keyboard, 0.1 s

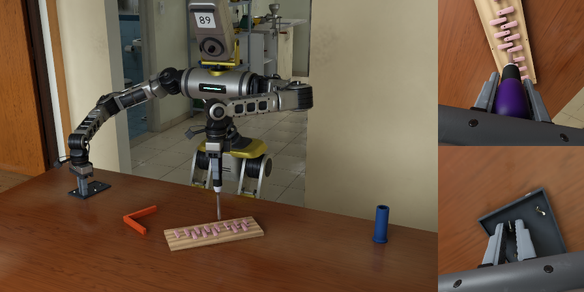R -552 814 1824, 0 100 0, -66 0 75, 15. L -18 609 1488, 1 100 0, 20 0 98, 34. Base. Camera 829, -1 33 94, 100 2 0

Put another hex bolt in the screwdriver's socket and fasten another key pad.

R> r1 L> x10
